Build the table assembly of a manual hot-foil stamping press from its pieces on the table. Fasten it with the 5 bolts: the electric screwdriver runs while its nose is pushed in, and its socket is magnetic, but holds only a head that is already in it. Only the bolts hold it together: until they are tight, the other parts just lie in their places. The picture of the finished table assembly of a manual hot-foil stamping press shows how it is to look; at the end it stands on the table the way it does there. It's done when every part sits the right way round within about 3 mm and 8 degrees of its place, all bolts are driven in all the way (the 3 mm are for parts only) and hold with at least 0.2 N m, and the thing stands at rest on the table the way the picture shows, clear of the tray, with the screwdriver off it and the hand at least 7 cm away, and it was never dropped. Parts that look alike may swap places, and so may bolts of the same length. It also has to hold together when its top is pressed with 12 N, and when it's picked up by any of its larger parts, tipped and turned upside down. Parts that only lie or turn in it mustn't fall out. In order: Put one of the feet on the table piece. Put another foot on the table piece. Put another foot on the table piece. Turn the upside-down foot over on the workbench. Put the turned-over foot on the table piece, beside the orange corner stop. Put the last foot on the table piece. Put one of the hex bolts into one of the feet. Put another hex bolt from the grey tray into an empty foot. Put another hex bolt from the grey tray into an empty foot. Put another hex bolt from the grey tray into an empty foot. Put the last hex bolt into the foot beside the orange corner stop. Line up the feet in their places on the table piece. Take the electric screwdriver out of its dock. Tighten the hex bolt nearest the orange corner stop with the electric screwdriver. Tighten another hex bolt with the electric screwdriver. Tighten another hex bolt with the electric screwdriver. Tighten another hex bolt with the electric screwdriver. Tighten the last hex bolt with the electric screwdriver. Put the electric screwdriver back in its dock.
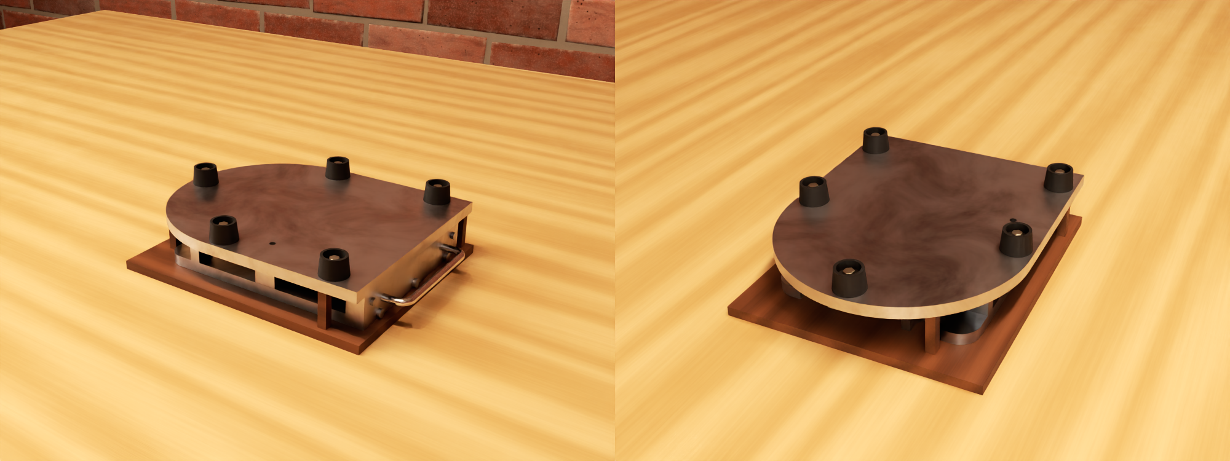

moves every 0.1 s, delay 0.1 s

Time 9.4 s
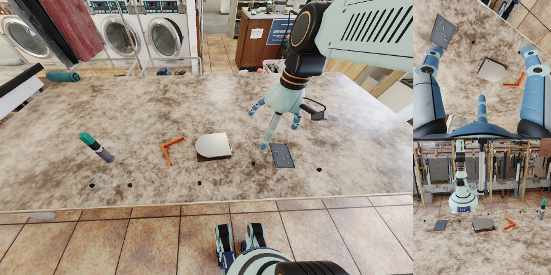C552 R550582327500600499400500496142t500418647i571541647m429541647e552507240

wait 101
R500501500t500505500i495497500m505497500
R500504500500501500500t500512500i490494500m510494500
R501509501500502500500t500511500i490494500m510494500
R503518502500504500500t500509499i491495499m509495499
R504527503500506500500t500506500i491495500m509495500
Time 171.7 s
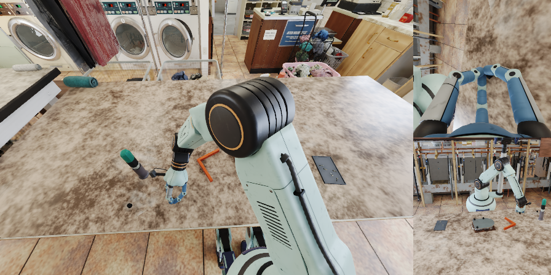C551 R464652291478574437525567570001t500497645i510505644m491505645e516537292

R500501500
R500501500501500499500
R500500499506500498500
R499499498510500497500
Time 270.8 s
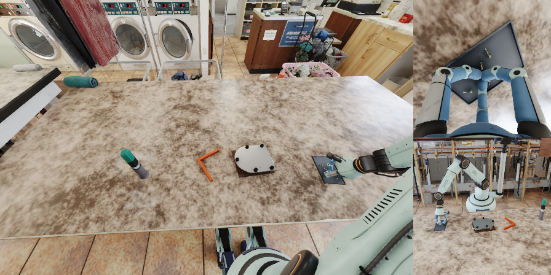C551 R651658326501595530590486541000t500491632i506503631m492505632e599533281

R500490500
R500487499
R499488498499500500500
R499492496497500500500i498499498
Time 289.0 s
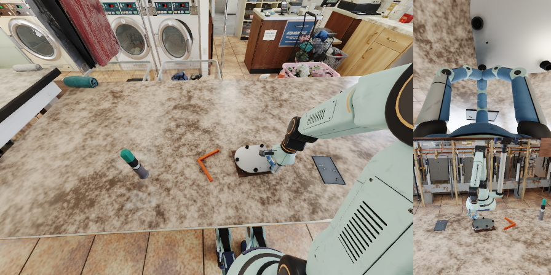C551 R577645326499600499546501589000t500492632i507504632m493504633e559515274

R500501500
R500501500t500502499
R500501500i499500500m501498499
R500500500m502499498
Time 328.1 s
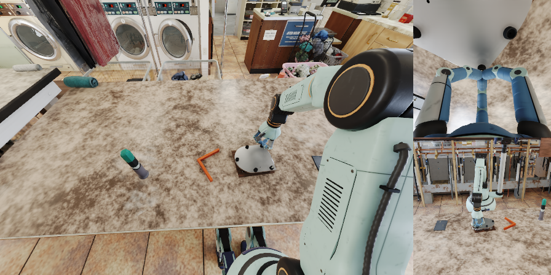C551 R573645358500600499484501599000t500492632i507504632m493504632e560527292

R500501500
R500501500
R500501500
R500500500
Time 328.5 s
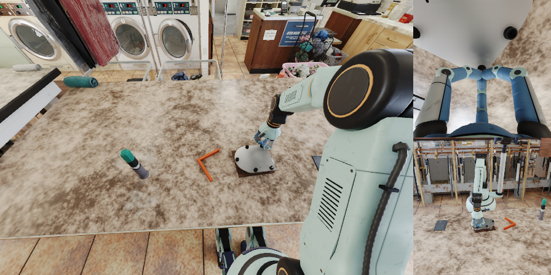C551 R573645358500600499484501599000t500492632i507504632m493504632e560527292

Rm501499499
Ri498499499m503499499
hold
hold
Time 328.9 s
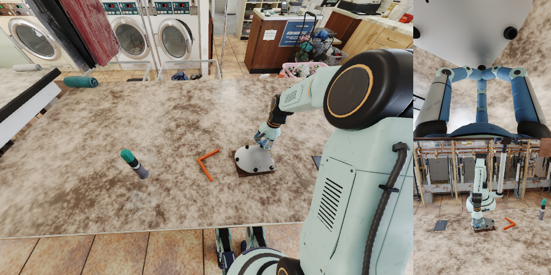C551 R573645358500600499484501599000t500492632i507503632m493503632e560527292

hold
Rt500501500
hold
hold
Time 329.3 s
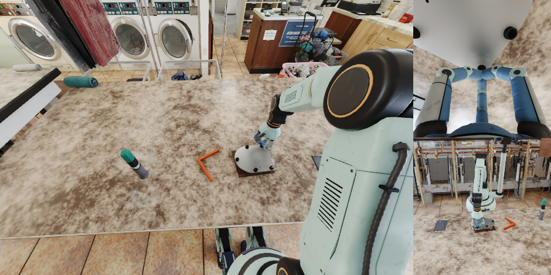C551 R573645358500600499484501599000t500493632i507503632m493503632e560527292

R500499500i497500498
Rt500501499
R500498500
R500499500
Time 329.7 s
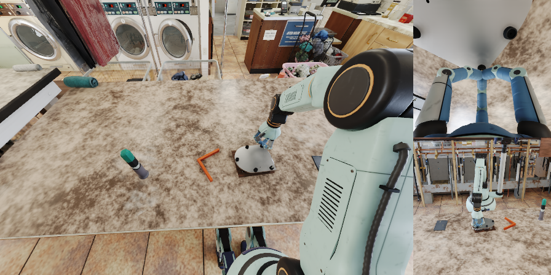C551 R573645358500600499484501599000t500493632i507503632m493503632e560527292

hold
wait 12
R501501500
R501501499
R500501499
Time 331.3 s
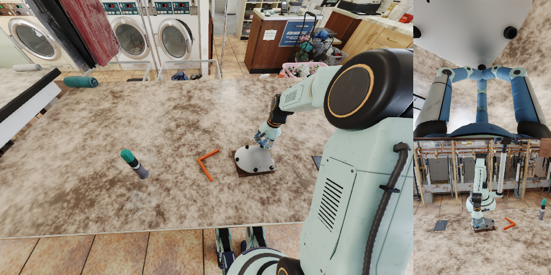C551 R573645357500600499484501599000t500493632i507503632m493503632e560527292

R500501500
hold
Rt500501500
R500501500i498499499
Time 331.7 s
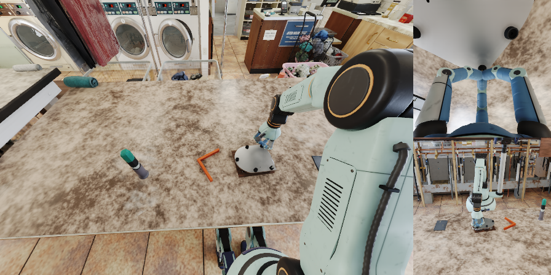C551 R573645357500600499484501599000t500493631i506504632m494503632e560527292

hold
R500501500
hold
hold
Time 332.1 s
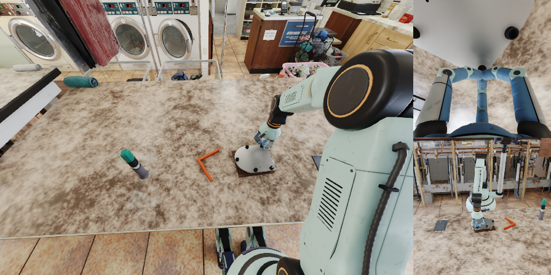C551 R573646357500600499484501599000t500494632i506504632m494503632e560527292

hold
R500501500
hold
R500500500
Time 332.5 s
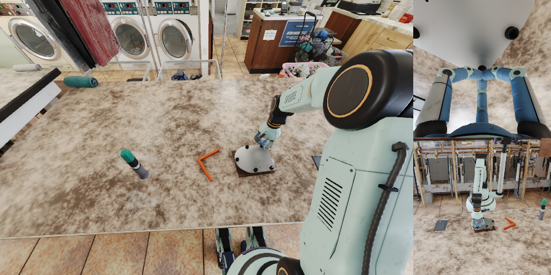C551 R573646357500600499484501599000t500494632i506504632m494503632e560527293

hold
hold
Ri499499499m501499499
Ri499500500m501500500
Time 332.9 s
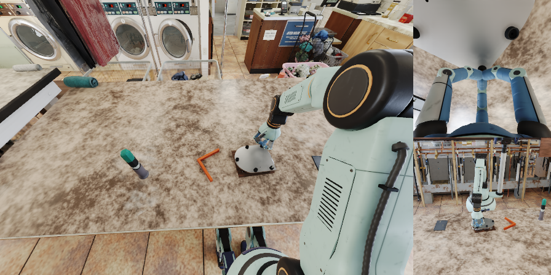C551 R573646357500600499484501599000t500494632i506504632m494503632e560527293

Rt500498500i502501500m498501500
Rt500497500
hold
Ri502501500m498501500
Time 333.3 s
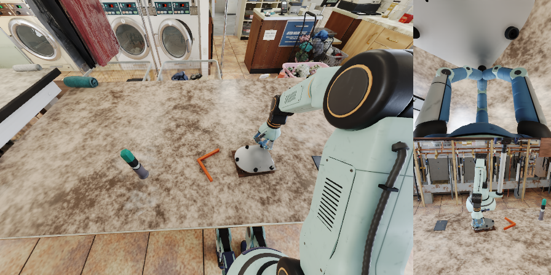C551 R573646357500600499484501599002t500491632i508504632m492504632e560527293

hold
hold
Rt500498500i502501500m498501500
hold
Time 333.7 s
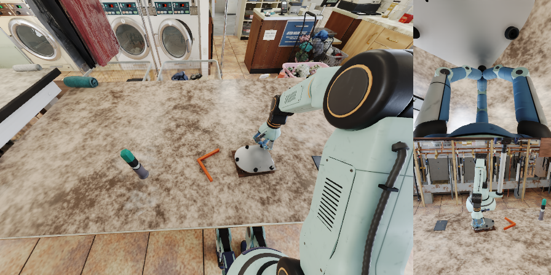C551 R573646357500600499484501599004t500490632i509505632m491505632e560527293

hold
hold
Rt500498500i502501500m498501500
hold
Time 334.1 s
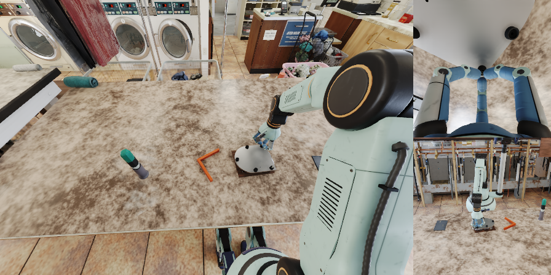C551 R573646357500600499484501599008t500488632i510506632m489506632e560527293

R500499500m499501500
R500497500
R500494500
R500492500
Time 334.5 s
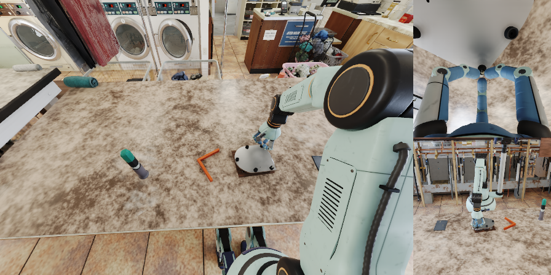C551 R573644357500600499484501599011t500487632i512507632m488507632e560527292

R500492500t500497500i502501500m498501500
R500494500
R500496501
hold
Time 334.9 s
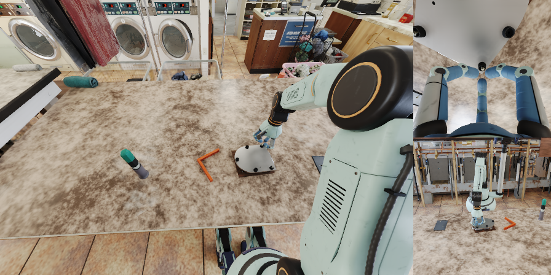C551 R573642358500600499484501599015t500484632i513508632m487508632e559526291

hold
R500500499
hold
hold
hold
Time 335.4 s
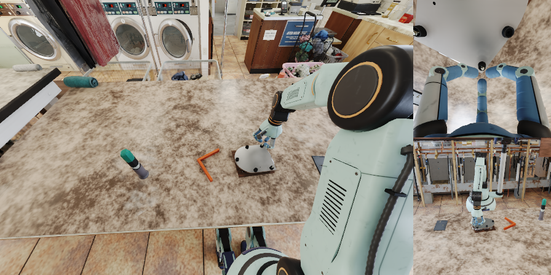C551 R573642357500600499484501599016t500484632i514508632m487508632e559525291

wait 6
R500501500t500493500i506504500m493504500
R500504500t500492500i507504500m492504500
R500508500
R500512501
R500513501
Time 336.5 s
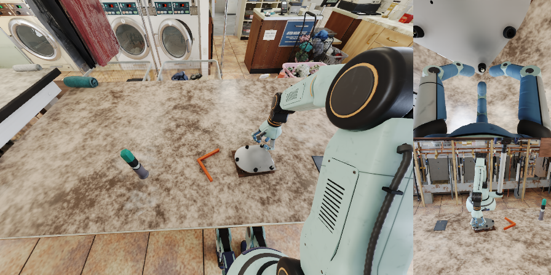C551 R573645358500600499484501599031t500476632i520512632m479512632e560527292

R499511501
R499509500
R500506500
R500503500
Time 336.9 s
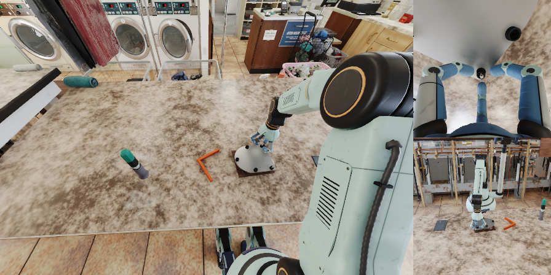C551 R573649358500600499484501599032t500476632i520512632m479512632e560529294

hold
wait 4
Rt500505500i496498500m504498500
hold
Ri496498500m504498500
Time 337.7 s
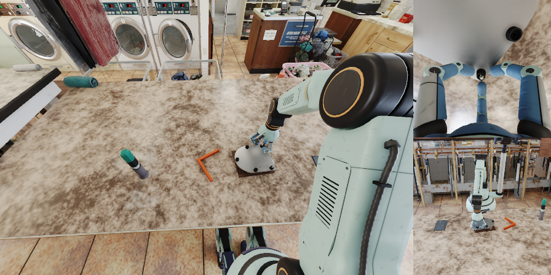C551 R573649358500600499484501599026t500480632i518511632m481511633e560529294

Rt500499500i499499499m501500499
Rt500502499i496497498m504498498
Rt500505497i492495495m508496495
Rt500508496i490494494m510494494
Rm508495495
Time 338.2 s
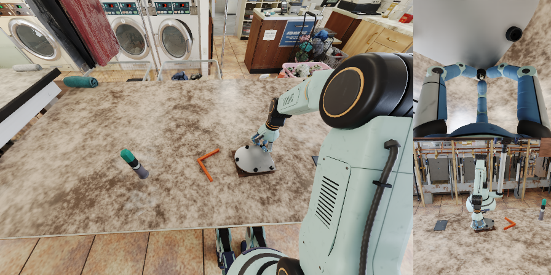C551 R573649358500600499484501599014t500483630i512507629m487508629e560529294

Rt500504499i496498498m505497498
R500501500t500505498i494497497m506496497
hold
Rt500506498i494496497m506496497
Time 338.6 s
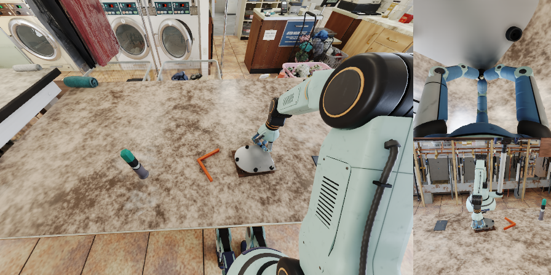C551 R573648358500600499484501599009t500486630i510506628m490506629e560528294

Rt500502499i500500501m501499500
R500502501t500498502i505503503m496502503
Rt500494502i508505503m493504503
Rt500494502i508505503m493505503
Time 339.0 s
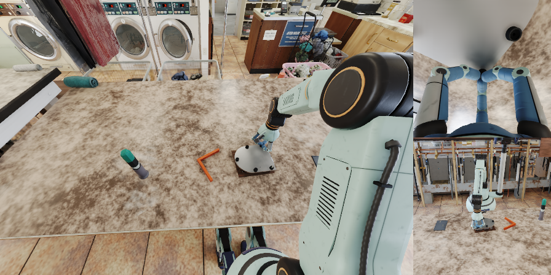C551 R573648358500600499484501599006t500486630i509505628m491505628e560528294

Rt500495501i506504503m494504503
Ri505503503m495503503
Rt500498501i503502502m497502502
Ri502501502m497501502
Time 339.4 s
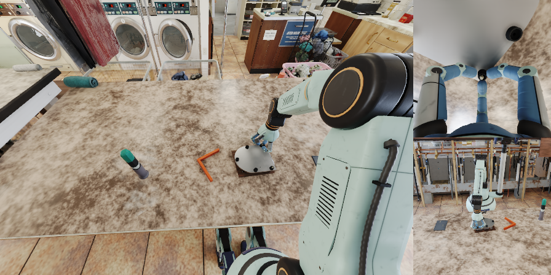C551 R573649358500600499484501599021t500481631i516509631m484509631e560529294

Ri502501502
hold
hold
hold
hold
